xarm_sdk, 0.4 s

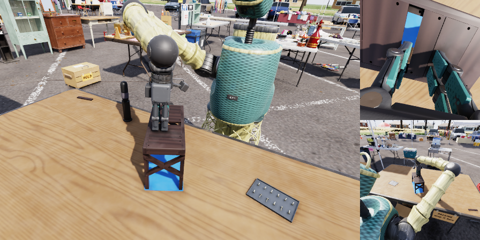R 767 -130 208, 2 -3 -100, 89 45 0, 37. Base. Camera 1244 162 564, -77 -36 -53, -45 89 5
arm.set_servo_cartesian([766.8, -130.5, 208.0, 179.8, 1.8, 116.9])
arm.set_gripper_position(282)
base.move(0.0, 0.0, 0.0)

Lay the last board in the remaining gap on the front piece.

arm.set_servo_cartesian([756.0, -169.5, 227.7, 180.1, 1.5, 119.6])
arm.set_gripper_position(304)
